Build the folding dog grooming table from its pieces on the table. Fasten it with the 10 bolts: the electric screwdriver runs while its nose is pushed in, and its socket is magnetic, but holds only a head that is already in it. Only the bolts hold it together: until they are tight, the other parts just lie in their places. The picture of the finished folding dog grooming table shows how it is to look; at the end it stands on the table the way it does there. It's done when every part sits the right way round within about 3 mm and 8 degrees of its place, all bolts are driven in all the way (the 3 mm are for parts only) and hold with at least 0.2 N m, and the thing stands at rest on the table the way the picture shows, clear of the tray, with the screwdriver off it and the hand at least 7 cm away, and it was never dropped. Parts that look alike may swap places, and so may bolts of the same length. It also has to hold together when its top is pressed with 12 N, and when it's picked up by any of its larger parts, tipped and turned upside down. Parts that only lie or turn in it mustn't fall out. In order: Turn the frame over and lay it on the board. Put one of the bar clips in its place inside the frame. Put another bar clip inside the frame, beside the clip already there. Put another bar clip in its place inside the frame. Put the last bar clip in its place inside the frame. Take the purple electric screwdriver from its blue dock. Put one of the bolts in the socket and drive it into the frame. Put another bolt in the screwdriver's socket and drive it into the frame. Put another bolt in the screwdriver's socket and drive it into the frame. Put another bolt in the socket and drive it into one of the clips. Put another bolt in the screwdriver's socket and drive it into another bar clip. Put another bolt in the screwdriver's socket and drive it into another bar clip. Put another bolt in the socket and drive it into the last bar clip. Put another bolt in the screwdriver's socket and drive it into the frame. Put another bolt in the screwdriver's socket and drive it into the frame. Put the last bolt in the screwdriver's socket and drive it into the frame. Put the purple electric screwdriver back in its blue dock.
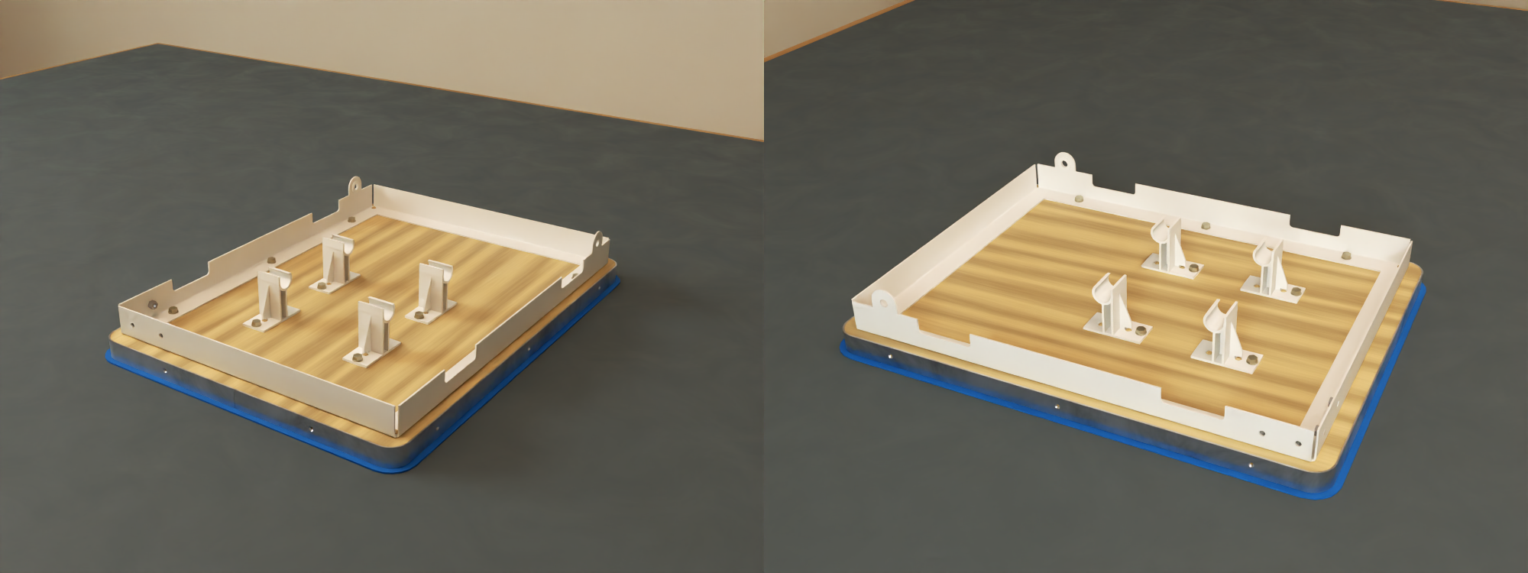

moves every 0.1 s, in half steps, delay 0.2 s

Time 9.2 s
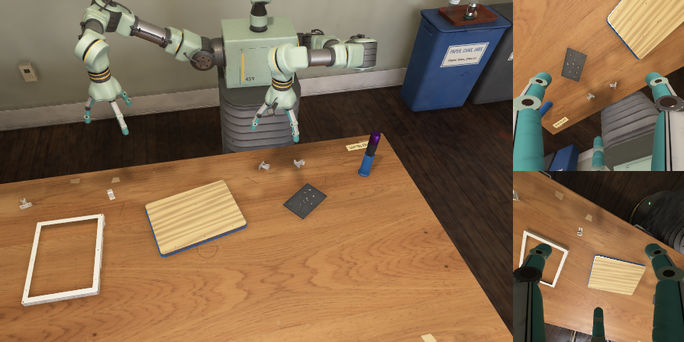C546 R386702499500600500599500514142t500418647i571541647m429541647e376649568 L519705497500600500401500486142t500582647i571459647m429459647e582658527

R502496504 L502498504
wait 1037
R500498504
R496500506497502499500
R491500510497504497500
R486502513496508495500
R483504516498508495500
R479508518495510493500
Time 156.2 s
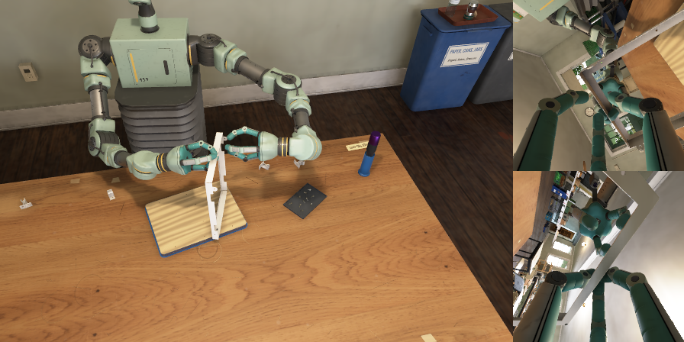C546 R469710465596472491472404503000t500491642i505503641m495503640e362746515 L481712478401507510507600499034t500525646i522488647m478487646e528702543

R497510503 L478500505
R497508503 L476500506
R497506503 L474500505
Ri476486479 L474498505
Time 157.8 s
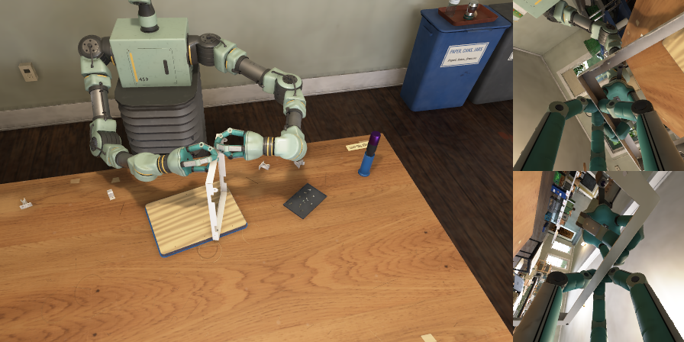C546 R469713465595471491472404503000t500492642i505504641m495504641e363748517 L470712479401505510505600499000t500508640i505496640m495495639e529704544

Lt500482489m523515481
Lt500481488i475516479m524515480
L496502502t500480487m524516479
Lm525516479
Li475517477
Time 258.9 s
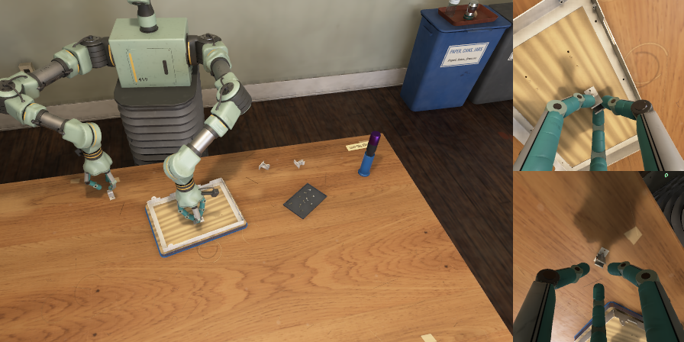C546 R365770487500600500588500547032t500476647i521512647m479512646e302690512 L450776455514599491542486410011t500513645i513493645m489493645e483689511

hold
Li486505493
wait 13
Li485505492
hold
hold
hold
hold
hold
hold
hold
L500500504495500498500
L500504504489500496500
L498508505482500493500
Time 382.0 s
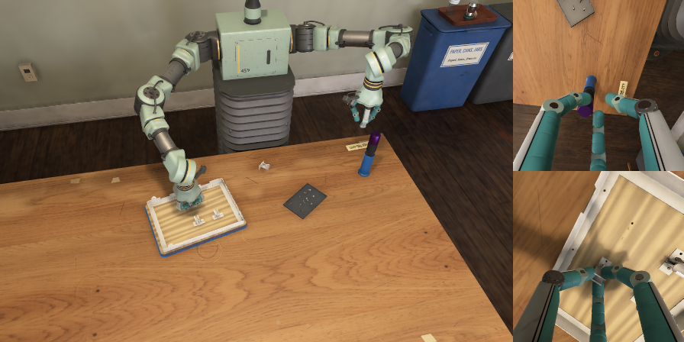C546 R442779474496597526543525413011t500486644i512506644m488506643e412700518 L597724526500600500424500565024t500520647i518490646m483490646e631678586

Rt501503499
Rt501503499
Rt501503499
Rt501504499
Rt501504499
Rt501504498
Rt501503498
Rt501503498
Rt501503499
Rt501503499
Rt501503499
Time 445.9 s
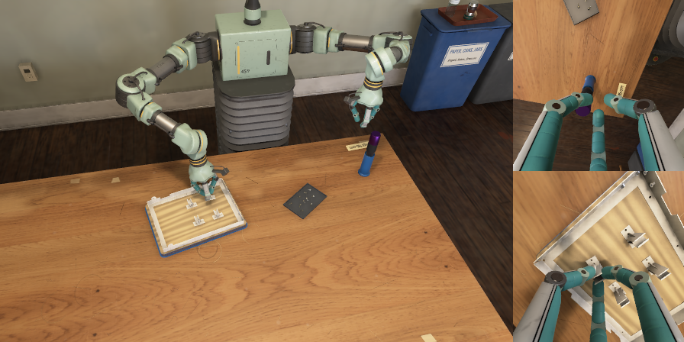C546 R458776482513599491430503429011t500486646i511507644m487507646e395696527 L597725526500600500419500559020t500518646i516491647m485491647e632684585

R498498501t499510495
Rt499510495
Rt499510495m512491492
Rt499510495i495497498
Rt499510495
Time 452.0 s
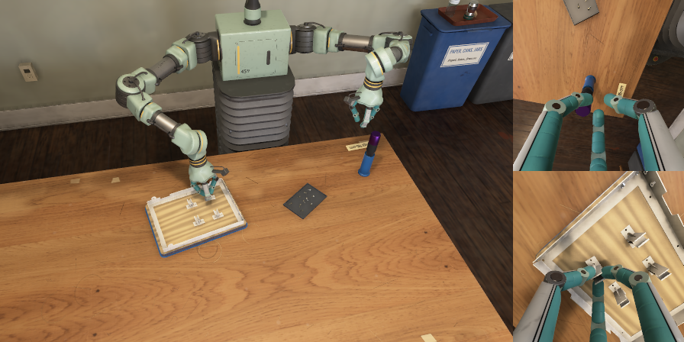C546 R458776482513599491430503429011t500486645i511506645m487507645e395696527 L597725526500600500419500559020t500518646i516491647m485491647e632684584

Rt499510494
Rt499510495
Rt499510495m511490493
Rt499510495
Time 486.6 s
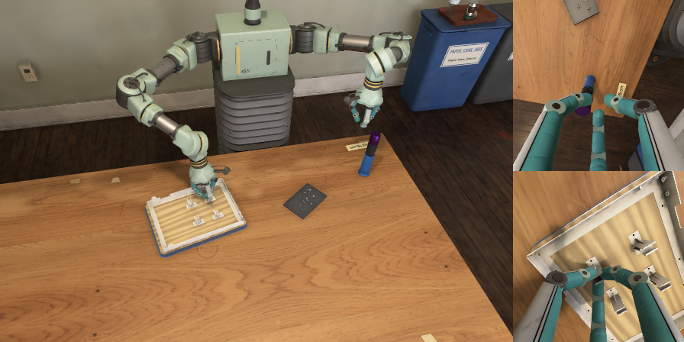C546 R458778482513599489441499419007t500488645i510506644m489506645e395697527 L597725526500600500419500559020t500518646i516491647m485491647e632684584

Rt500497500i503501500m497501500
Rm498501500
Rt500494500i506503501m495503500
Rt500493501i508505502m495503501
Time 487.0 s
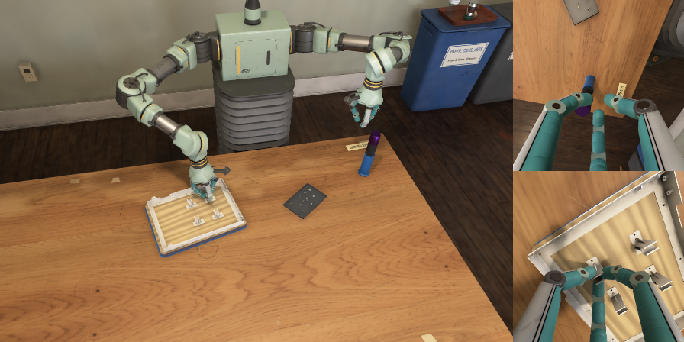C546 R458779483513599489441499419011t500486645i511506643m487507645e395697527 L597725526500600500419500559020t500518646i516491647m485491647e632684584

Ri510506503m495503501
Rt500496501i509505503m497502501
Rt500498501i507504503
Ri503502502m499501501
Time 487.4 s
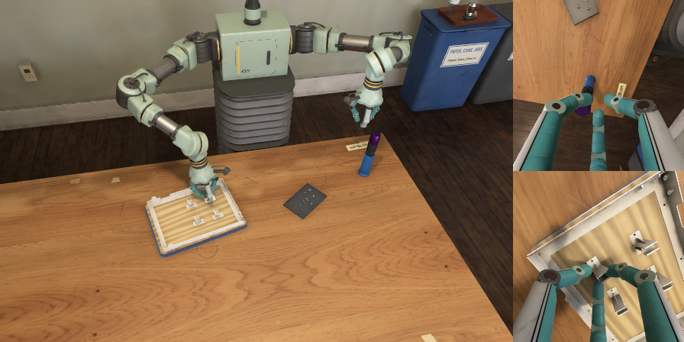C546 R458779483513599490441499419025t500479645i518511645m482510646e395697527 L597725526500600500419500559020t500518646i516491647m485491647e632684584

Ri499500500
Ri496498499
R499496503
R499490503i497498499
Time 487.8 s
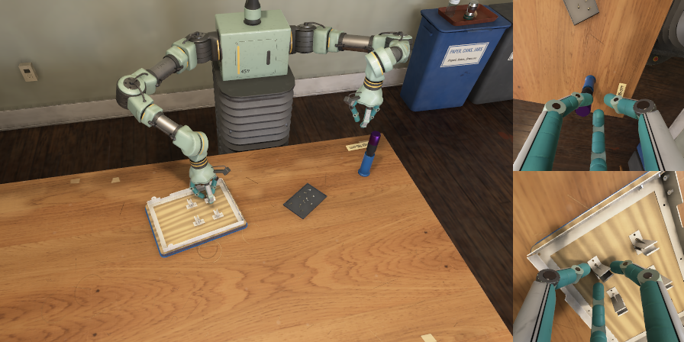C546 R458779483513599489441499419033t500477646i524514648m480511647e395697527 L597725526500600500419500559020t500518646i516491647m485491647e632684584

R499482503
R500466500
R500452500
R500438500
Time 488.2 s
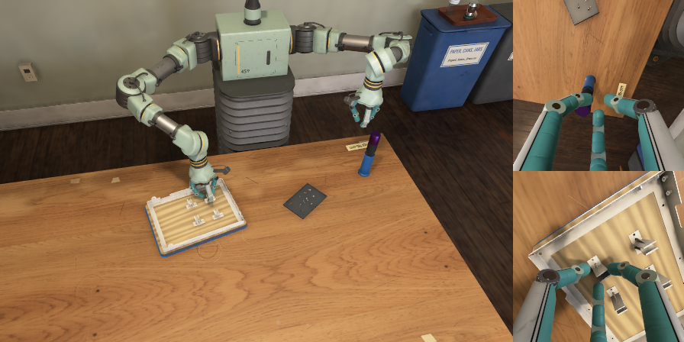C546 R458778483513599489441499419030t500477646i520512647m480511647e395696527 L597725526500600500419500559020t500518646i516491647m485491647e632684584

R502436504
R503444503
R503458503
hold
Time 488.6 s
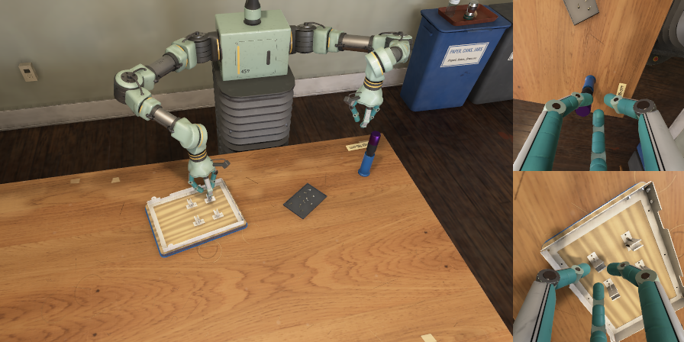C546 R458769482513599489441499419030t500477646i520512646m480511647e394691528 L597725526500600500419500559020t500518646i516491647m485491647e632684584

hold
R498496501
hold
hold
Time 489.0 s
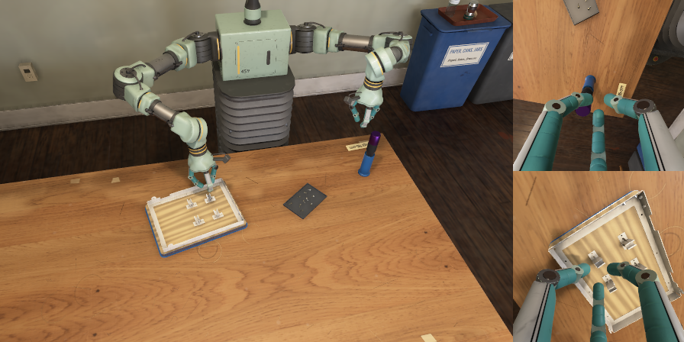C546 R458764483513599489441499419030t500477646i520512646m480511647e394689528 L597725526500600500419500559020t500518646i516491647m485491647e632684584

R499498503
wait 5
B500501501
B501509507
B501524519
B501539531
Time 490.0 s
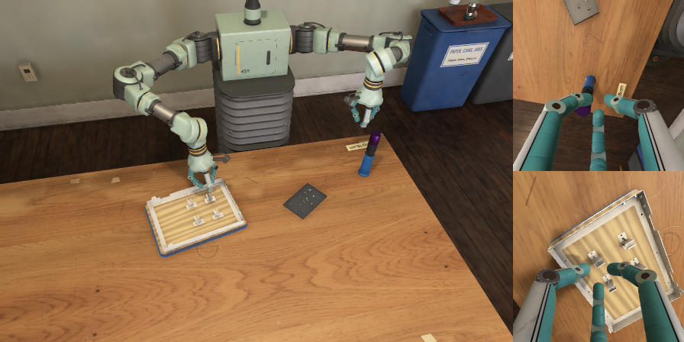C546 R458764482513599489441499419030t500477646i520512646m480511647e394689528 L597725526500600500419500559020t500518646i516491647m485491647e632684585

B501549538
L516502506501500502500 B502550539
L502498504 B502543534
B501529523
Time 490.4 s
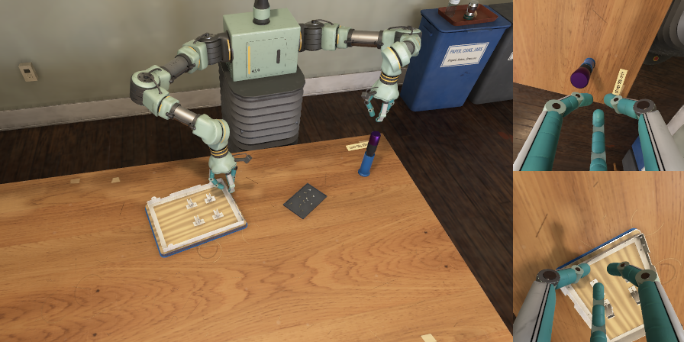C546 R482764482514599491447499415030t500477646i520512646m480511647e415689523 L617725536500600500415500552020t500518646i516491647m485491647e648684598

B501514511
B502513511
B505525521
B507541533
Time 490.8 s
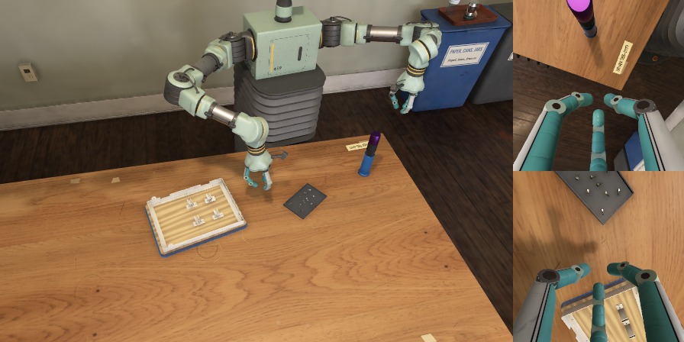C546 R507763484514599491454498411030t500477646i520512646m480511647e435689520 L638725548499600500411499546020t500518646i516491647m485491647e662684609

B509549540
B509549539
B507540532
B504524519
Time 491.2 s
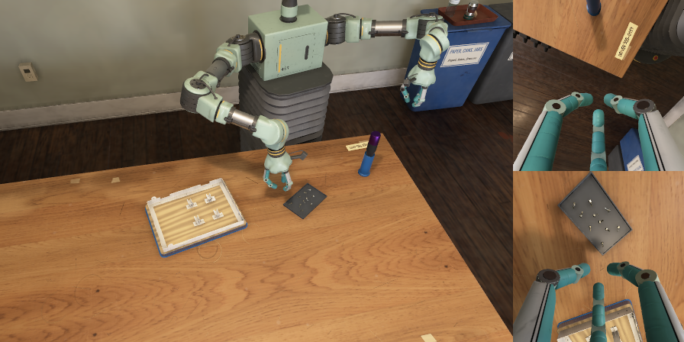C546 R531764485515599493461499408030t500477646i520512646m480511647e459689515 L656725559500600501408500539020t500518646i516491647m485491647e677684624

hold
hold
hold
hold
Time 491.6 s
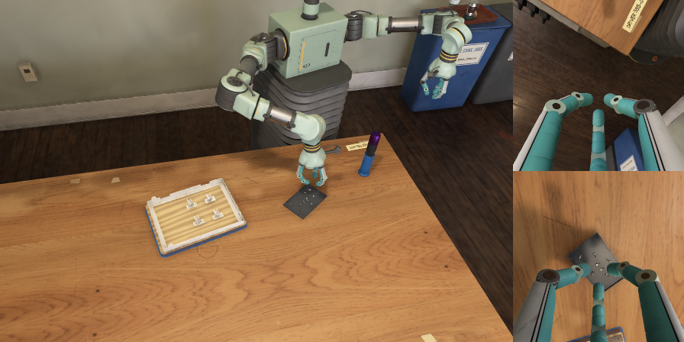C546 R553763489515599493467498406030t500477646i520512646m480511647e476689514 L673725570499600500406499533020t500518646i516491647m485491647e689684635

hold
hold
hold
hold
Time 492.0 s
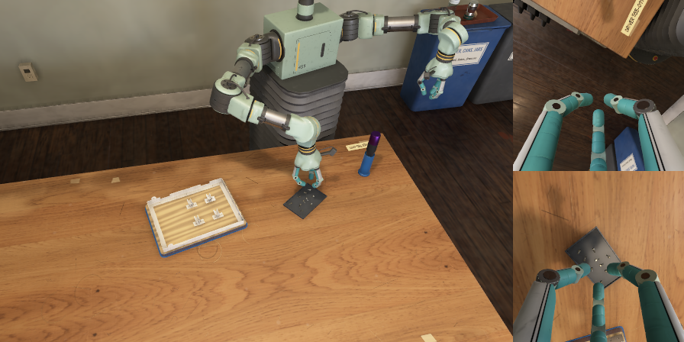C546 R551764488515599494467499406030t500477646i520512646m480511647e477689514 L671725569500600500406500533020t500518646i516491647m485491647e688684635

hold
hold
hold
hold
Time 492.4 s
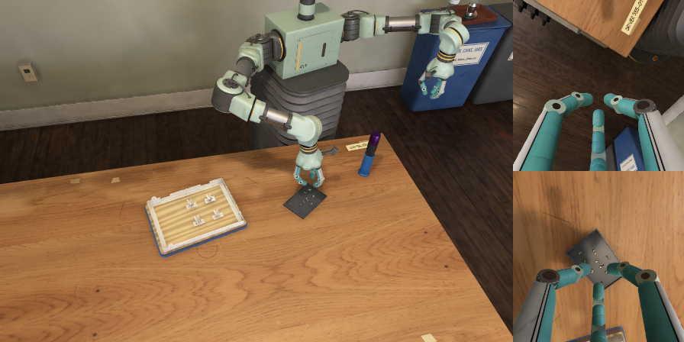C546 R551764488515599494467499406030t500477646i520512646m480511647e477689514 L672725569500600500406500533020t500518646i516491647m485491647e688684635

hold
hold
hold
hold
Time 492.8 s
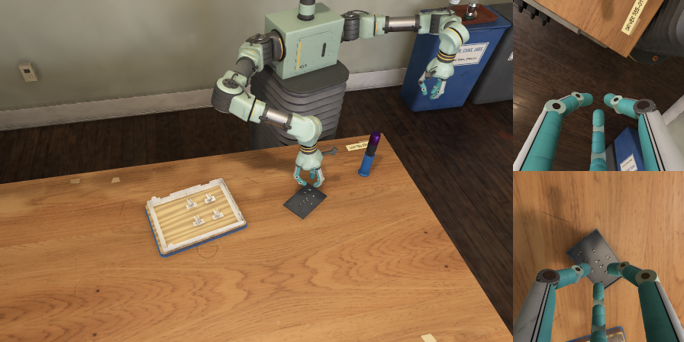C546 R551764488515599494467499406030t500477646i520512646m480511647e477689514 L672725569500600500406500533020t500518646i516491647m485491647e688684635

hold
R499494503
R499486503
R498472501
R496450502
R499426503t500499500m499501500
R510404507500504500500
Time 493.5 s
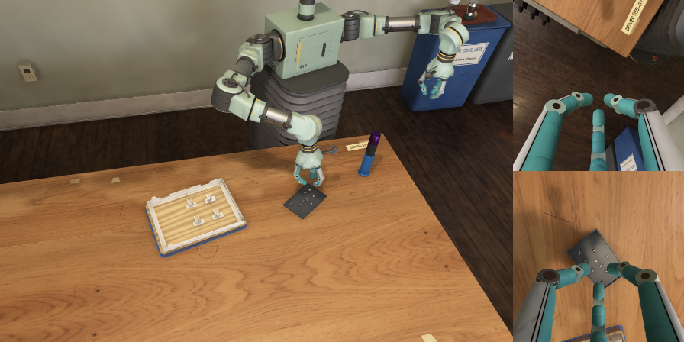C546 R551762488515599494467499406030t500477646i520512646m480511647e476688514 L672725569500600500406500533020t500518646i516491647m485491647e688684635

R523392514503512501500t500497500i502501500m497502500
R551400526505526502500
R576416539508538503500t500495500i504503500m496502500
R595438552511550504500
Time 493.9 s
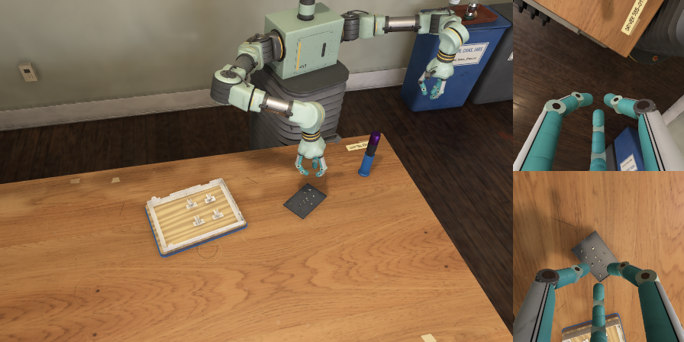C546 R552748489515599494464499407032t500476646i520512646m479512647e477681515 L672725569500600500406500533020t500518646i516491647m485491647e688684635

R603454560511556506500t500496500i505503500m496502500
R607464564511558506500t500497500
R608470566509558505500t500496500i505502500m496502500
R606472567507558506500t500496500m496502500
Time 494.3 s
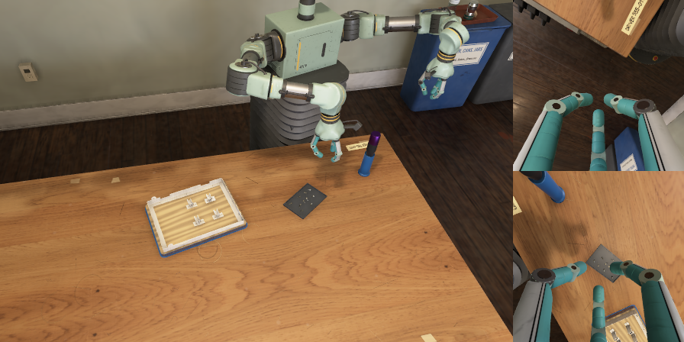C546 R567736497511599495441503419041t500471646i524515646m475514647e491673514 L672725569500600500406500533020t500518646i516491647m485491647e688684635

R606474567507560506500t500495500i504502500m496502500
R609472568507560506500t500496500i503502500m496502500
R611472565507560506500t500496500i504503500m496503500
R611474565505558507500t500496500m496502500
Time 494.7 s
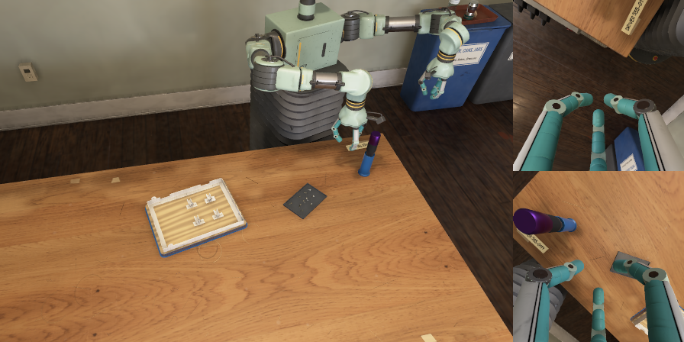C546 R586731508506600497417503445052t500466646i529517647m471517647e511669514 L672725569500600500406500533020t500518646i516491647m485491647e688684635

R603480560504554505500i503502500m497502500
R578496549502542504500
R549512531501528502500
R522520515501514502500
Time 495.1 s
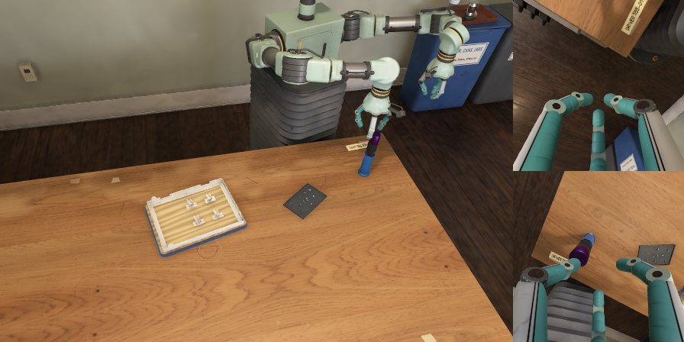C546 R605727519501600499403501477062t500461646i533519647m466519647e534666520 L672725569500600500406500533020t500518646i516491647m485491647e688684635

R506518504
R498510501
hold
hold
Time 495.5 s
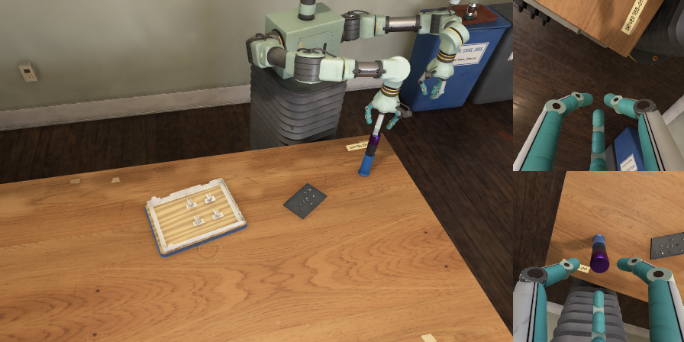C546 R612730523499600500400499490063t500460646i534520647m466520647e541668523 L672725569500600500406500533020t500518646i516491647m485491647e688684635

hold
hold
hold
hold
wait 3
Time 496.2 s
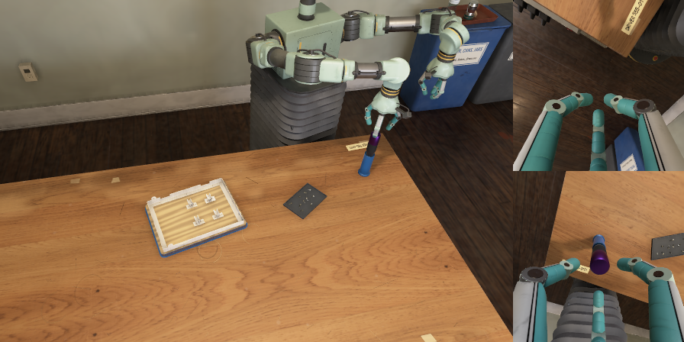C546 R612730523499600500401499490063t500460646i534520647m466520647e541669523 L672725569500600500406500533020t500518646i516491647m485491647e688684635

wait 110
R498500501
R498506501
R497518499
R496534500
R495552498
R495570498
R497584497
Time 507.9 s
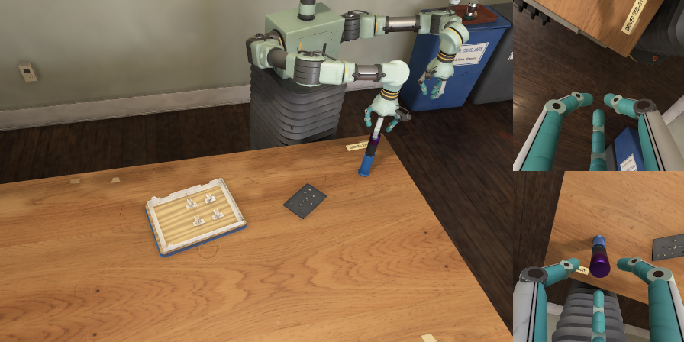C546 R612733523499600500401499490063t500460646i534520647m466520647e541670522 L672725569500600500406500533020t500518646i516491647m485491647e688684635

R497590499
R499586503
R499574503
R499554503
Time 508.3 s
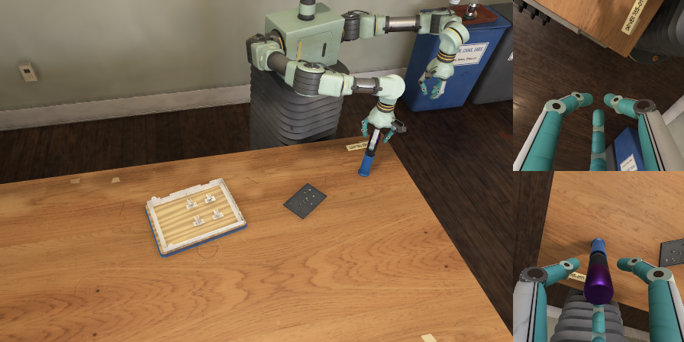C546 R612747523499600500401499490063t500460646i534520647m466520647e542679520 L672725569500600500406500533020t500518646i516491647m485491647e688684635

R498534501
R496518500
hold
R494504501
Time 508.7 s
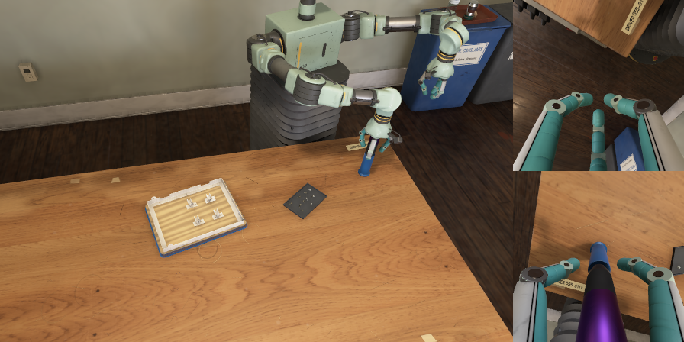C546 R612758523499600500401499490063t500460646i534520647m466520647e543686519 L672725569500600500406500533020t500518646i516491647m485491647e688684635

hold
Rt500501500i498499500m502499500
Rt500508498i490494497m511494497
Rt500517496i479488493m521488493
